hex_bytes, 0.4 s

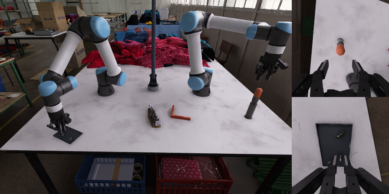R -501 624 683, -7 100 4, -44 1 -90, 16. L 692 392 851, 0 100 0, -97 0 -23, 60. Camera 686, -1 52 85, 100 1 0

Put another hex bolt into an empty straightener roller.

7F28038017F37EE80ED038018018008008008004B3
